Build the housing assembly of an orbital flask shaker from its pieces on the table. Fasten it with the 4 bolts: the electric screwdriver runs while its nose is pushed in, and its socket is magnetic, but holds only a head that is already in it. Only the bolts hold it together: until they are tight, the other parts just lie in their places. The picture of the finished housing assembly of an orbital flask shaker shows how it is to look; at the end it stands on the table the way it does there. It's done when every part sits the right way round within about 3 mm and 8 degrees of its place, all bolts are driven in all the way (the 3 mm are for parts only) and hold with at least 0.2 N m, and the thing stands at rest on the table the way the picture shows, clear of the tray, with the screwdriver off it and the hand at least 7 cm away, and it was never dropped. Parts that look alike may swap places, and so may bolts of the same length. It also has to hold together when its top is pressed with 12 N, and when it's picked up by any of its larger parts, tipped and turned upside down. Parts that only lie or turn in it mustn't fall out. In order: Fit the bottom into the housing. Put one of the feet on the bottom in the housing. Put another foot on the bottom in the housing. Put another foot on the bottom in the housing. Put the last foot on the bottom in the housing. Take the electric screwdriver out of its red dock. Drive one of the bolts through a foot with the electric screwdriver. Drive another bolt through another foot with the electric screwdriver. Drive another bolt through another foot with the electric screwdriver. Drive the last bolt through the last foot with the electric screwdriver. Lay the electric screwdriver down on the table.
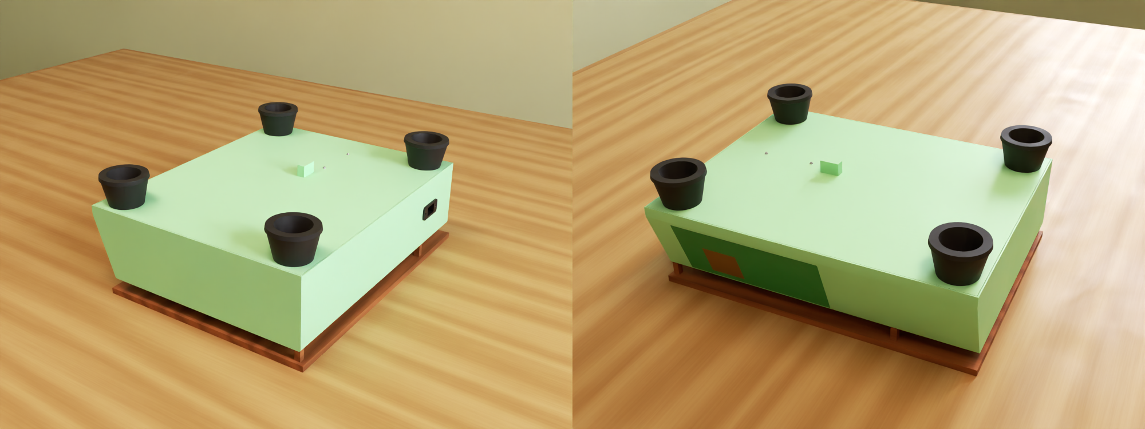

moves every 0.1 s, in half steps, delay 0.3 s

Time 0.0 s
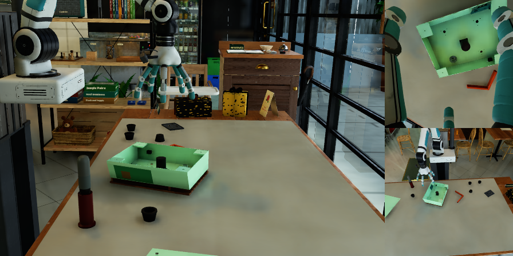C515 R479559574500600500500500600158t500410647i585472647m553573647r447573647l415472647e397441597

R497498499
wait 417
Ri505499498l495499498
Ri513496493l487496493
Ri519494489l481494489
Ri518494489l482494489
Ri512496491l488496491
Ri509497492l491497492
hold
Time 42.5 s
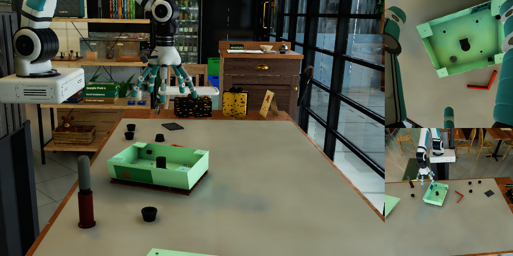C515 R479559574500600500500500600158t500410647i600468639m553573647r447573647l400468639e397441597

Ri504499497l496499497
hold
Ri504499496l496499496
Ri503499497l497499497 B501495500
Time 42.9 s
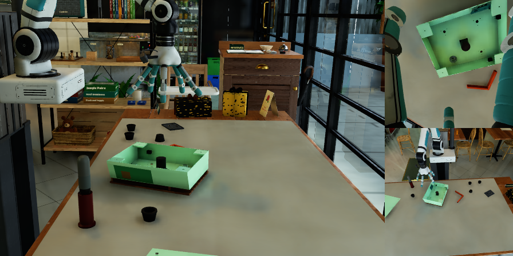C515 R479559574500600500500500600158t500410647i608465634m553573647r447573647l392465634e397441597

B504484500
B508470500
B512457501
B514448501
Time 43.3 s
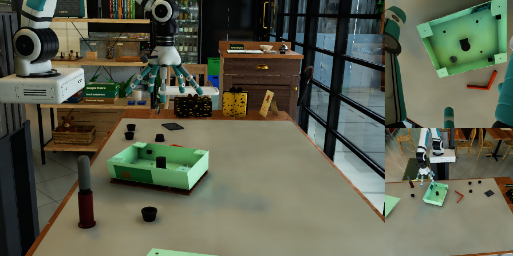C515 R479558573500600499500501600158t500410647i612464630m553573647r447573647l388464630e398441594

B515445501
B515446500
B514450500
B511458500
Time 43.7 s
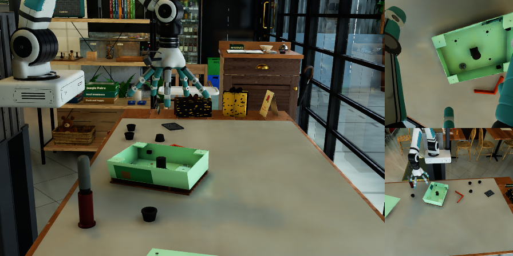C515 R486559549500600500500500600158t500410647i613464629m553573647r447573647l387464629e404441573

B508469501
B504483500
hold
hold
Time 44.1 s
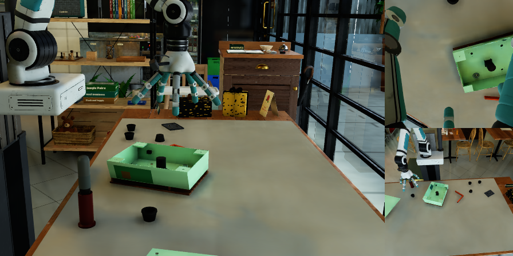C515 R491559532499600500500500600158t500410647i613464629m553573647r447573647l387464629e408440554

hold
hold
hold
hold
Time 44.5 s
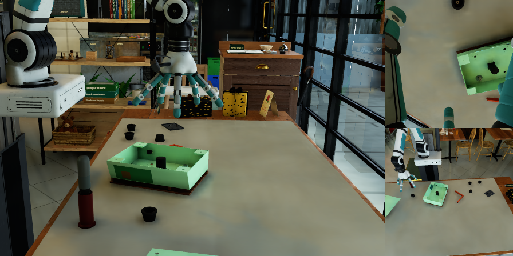C515 R491558531500600500499500600158t500410647i613464629m553573647r447573647l387464629e409440553

hold
hold
hold
hold
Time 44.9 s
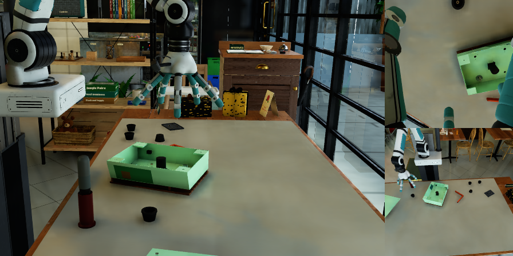C515 R491559530499600500500500600158t500410647i613464629m553573647r447573647l387464629e409441553

hold
R497500499
R497510499e500512500
R497524499e500526500
R497536499e500540500
R499546498e498550501
R499556498e498560501
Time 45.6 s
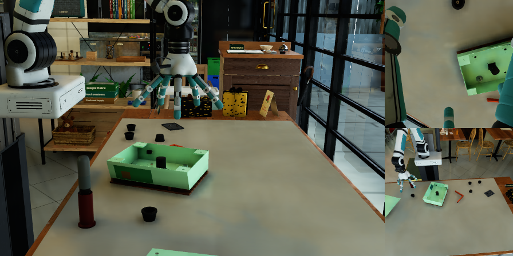C515 R491563530499600500500500600158t500410647i613464629m553573647r447573647l387464629e409443553

R497560499e497568502
R497562499e494574502
R497560499e489580502
R499554498e486580504
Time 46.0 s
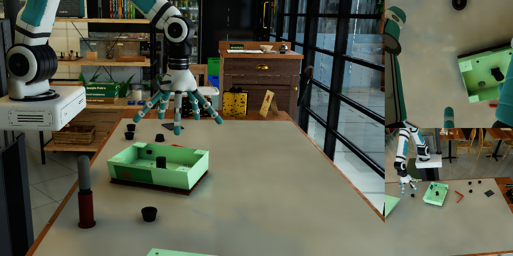C515 R491574530500600500500500600158t500410647i613464629m553573647r447573647l387464629e410454552

R499546498e482578505
R497534499e480568506
R497518499e480554506
Re484536505
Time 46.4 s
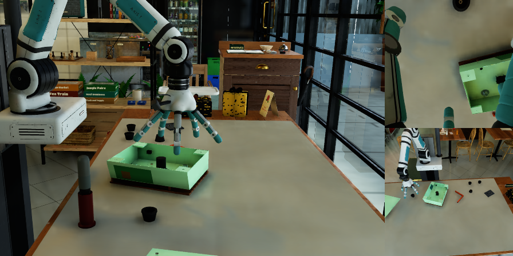C515 R491586530500600500500500600158t500410647i613464629m553573647r447573647l387464629e411464552

hold
hold
hold
hold
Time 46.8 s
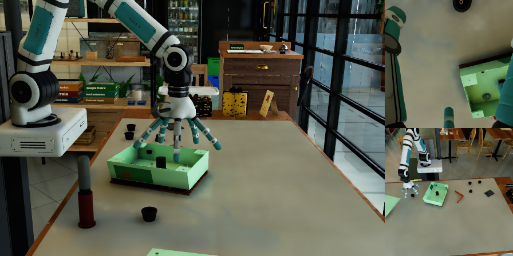C515 R491589530500600500500500600158t500410647i613464629m553573647r447573647l387464629e408471553

hold
R497500499t500501500
R500504488500512500500t500504500m497497500r502497500
R501508476502526499500t500508500m495494500r505494500
R504512462502540499500t500510500m494492500r506492500
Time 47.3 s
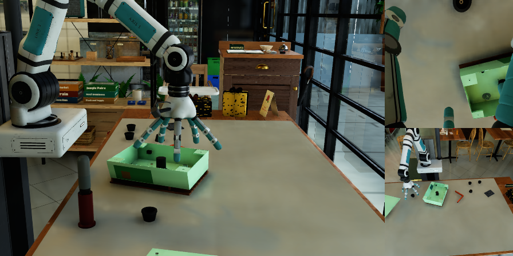C515 R491589530499600500500500600158t500410647i613464629m553573647r447573647l387464629e409471553

R506514451502550499500t500510500m494492500r506492500
R507516448502554499500t500508500m494492500r506492500
R507516448502556499500t500506500m494491500r506491500
R505516449502556499500t500505500m494491500r506491500
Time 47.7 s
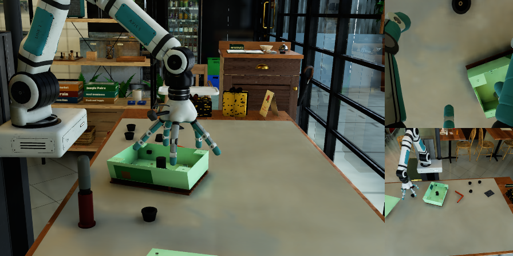C515 R492592523500600501528499596141t500422647i613464629m546564647r454564647l387464629e412472550

R506516446502554499500t500506500m494491500r506491500
R506516446503554498500t500506500m494491500r506491500
R507516448503554498500t500507500m493491500r507491500
R508516450502554499500t500508500m493491500r507491500
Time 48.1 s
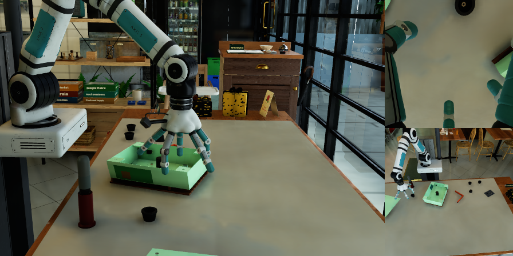C515 R494595512501600502561498579122t500429647i613464629m540555647r460555647l387464629e417475544

R509516447503556501500t500508500m493491500r507491500
R506518446502556499500t500508500m493491500r507491500
R504518447502554499500t500508500m493490500r507491500
R504518450502554499500t500509500m493490500r507490500
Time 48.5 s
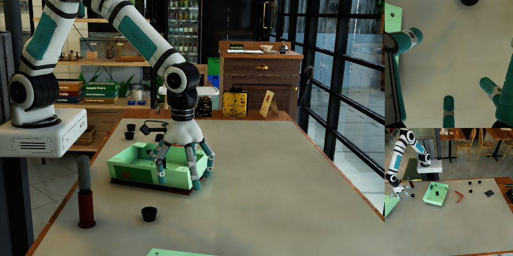C515 R497599501503600504588496547098t500438647i613464629m532544647r468544647l387464629e421479538

R505516449502554499500t500510500m493490500r507490500
R507516448502554499500t500510500m493491500r507490500
R507516448502554499500t500511499m493491499r507491499
R508516450502554499500t500511499m493491499r507491499
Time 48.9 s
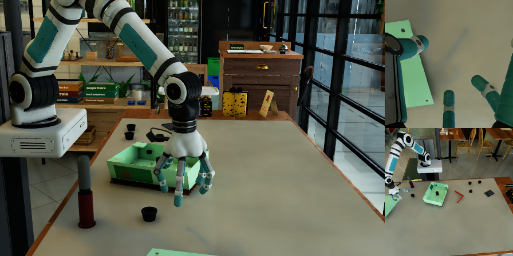C515 R498603489505600504600495505072t500448647i613464629m523533647r476533647l387464629e425484531

R507514452502556499500t500511500m497495500r503495500
R507514452502556499500t500511500m497496500r503496500
R508516450502554499500t500511500m497496500r503496500
R507518448502554499500t500511500
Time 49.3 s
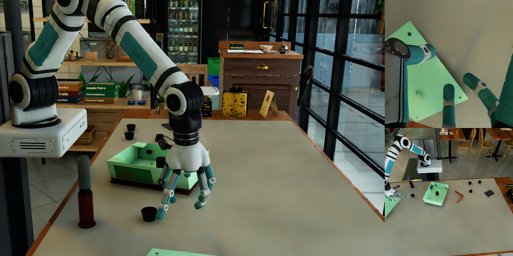C515 R501607478507600504593495464045t500462646i613464629m515522647r484522647l387464629e428489525

R510518449502556499500t500504498i499500500m497495498r503496498l501500500
R509518447502556499500t500514493i495501504m491488493r509487493l505501504
R507518448502554499500t500522487i494502505m487482488r513481488l506502505
R505516449502554499500t500522486i494502505m488483487r513482487l506502505
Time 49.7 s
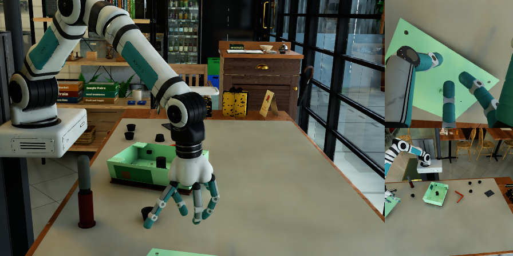C515 R503611466508600502570496428030t500476647i613464629m513518647r487518647l387464629e431495519

R504516450502554499500t500511493i494502505m493490493r508491493l506502505
R506516451500554500500t500486510i506498495m507513507r494513507l494498495
R508514450500556500500i507498494l493498494
R509514451502556499500
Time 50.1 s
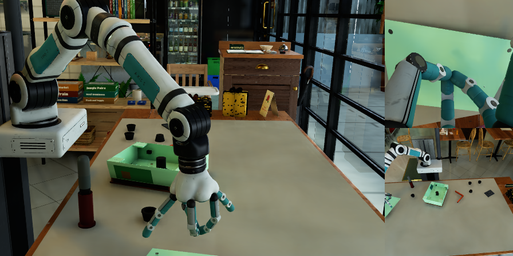C515 R505616455509600501534498406000t500494636i606466634m506504639r494503639l394466634e434503512

R509514454502554499500t500496502m503505503
R507512460502548499500
R504508466501538497500
R500504478499522498500t500499500
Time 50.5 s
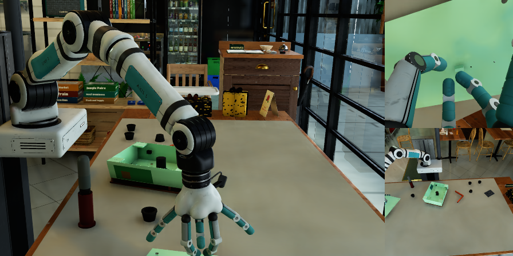C515 R507619443508600499492499400023t500480646i612464630m512516646r489515646l388464630e436512507

hold
R498498501500502500500
hold
hold
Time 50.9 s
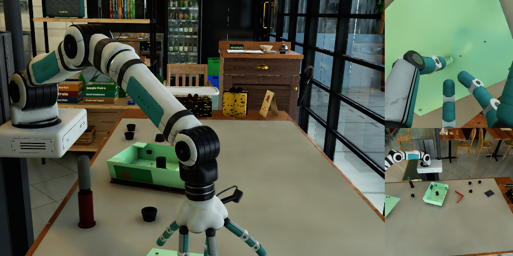C515 R508621437508600497468500405025t500479646i612464629m513517647r488516646l388464629e437517504

hold
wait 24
R498500501
R497518502
R494536502
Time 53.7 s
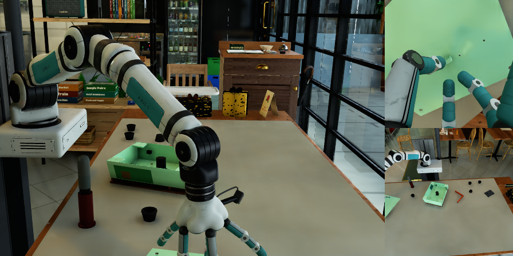C515 R509621437508600497468500405026t500479646i612464629m513517647r488516646l388464629e437517504

R496538500
R498530501
R501522502
R501514502
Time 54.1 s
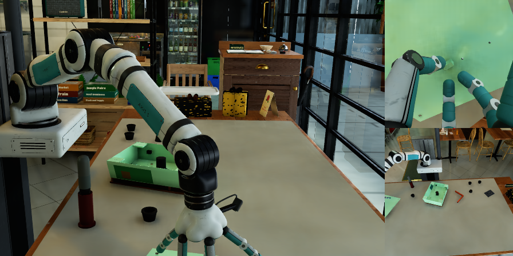C515 R508629436508600498468500405026t500479646i612464629m513517647r488516646l388464629e438520503

R498506501
R498500501
hold
Rt500503500m498498500r502498500
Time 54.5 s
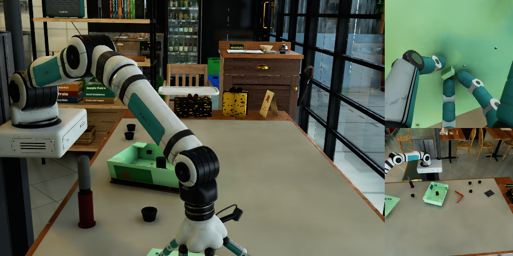C515 R508632436508600497468500405025t500479646i612464629m513516646r488516646l388464629e439522502

Rt500504500m497497500r502497500
Rt500504500r502497500
Rt500504500m497496500r503496500
Rt500504500m497496500
Rt500504500r503496500
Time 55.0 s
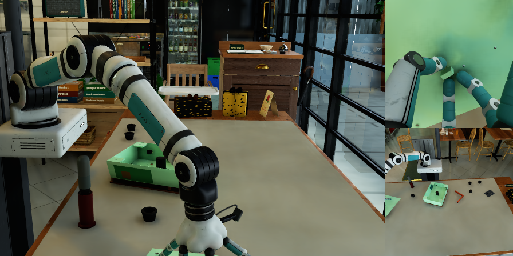C515 R508632436509600497468500405020t500482646i612464629m511514646r490515646l388464629e439523502

Rt500505500m497496500r503496500
Rt500504500m497496500r503496500
Rm497496500r503496500
R498502504t500507496i500500501m496495496r504495496l500500501
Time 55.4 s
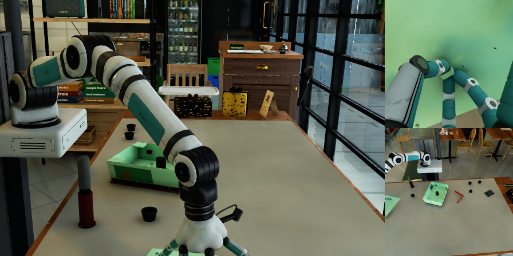C515 R508632436508600497468500405010t500487646i612464629m508510646r492511647l388464629e439523502

Rt500519488i497501503m490487489r510486489l503501503
R498502504500500500500t500528478i494502505m484479481r515479481l506502505
Rt500529476i494502505m483478479r516478479l506502505
Ri494502505l506502505
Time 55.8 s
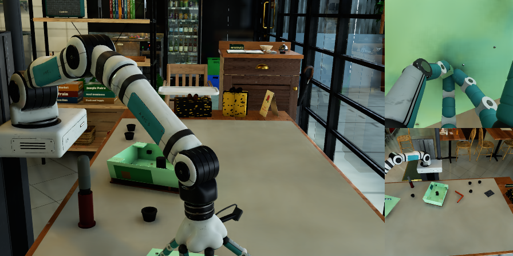C515 R508631436508600497468500405006t500489647i613464629m507509647r494509647l387464629e439523502

Ri494502505l506502505
Ri494502504m484478480l506502504
Ri494502504l506502504
Rt500528478i493502504l507502504
